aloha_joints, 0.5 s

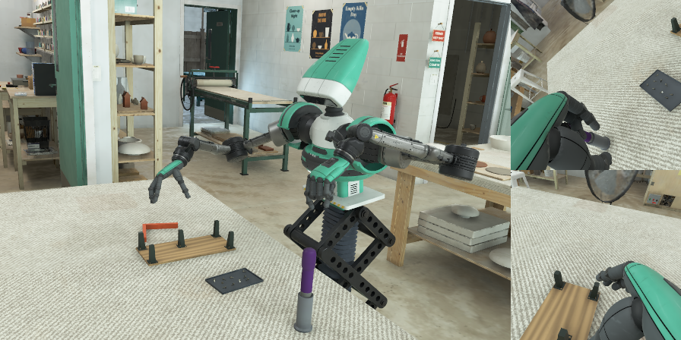R joints 62 38 -47 88 59 -60 47, 640 -109 171, 0 50 -86, 100 -1 0, 96, tips 15 -12 123, 21 105 124, 4 106 125, -13 107 122, -28 104 102. L joints 99 108 -73 129 87 -69 23, 398 399 280, 0 1 -100, -100 0 0, 20, tips 15 -23 125, 15 -71 126, 6 -44 74, -10 -40 66, -21 -39 60. Torso joints 228. Base. Camera 1163 1376 686, -48 -84 -25, -87 49 5
[1.732, 1.883, -1.279, 2.249, 1.515, -1.210, 0.404, 0.20, 0.015, -0.023, 0.125, 0.015, -0.071, 0.126, 0.006, -0.044, 0.074, -0.010, -0.040, 0.066, -0.021, -0.039, 0.060, 1.089, 0.662, -0.825, 1.540, 1.028, -1.041, 0.814, 1.00, 0.015, -0.012, 0.123, 0.021, 0.105, 0.124, 0.004, 0.106, 0.125, -0.013, 0.107, 0.122, -0.028, 0.104, 0.102, 0.228, 0.000, 0.000, 0.000]

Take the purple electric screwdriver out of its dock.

[1.732, 1.886, -1.281, 2.246, 1.517, -1.206, 0.400, 0.20, 0.015, -0.022, 0.125, 0.015, -0.071, 0.126, 0.006, -0.043, 0.074, -0.010, -0.040, 0.066, -0.021, -0.039, 0.060, 1.091, 0.659, -0.827, 1.538, 1.025, -1.043, 0.816, 1.00, 0.015, -0.012, 0.123, 0.021, 0.106, 0.124, 0.004, 0.107, 0.125, -0.013, 0.107, 0.122, -0.028, 0.104, 0.102, 0.228, -0.017, 0.071, -0.002]
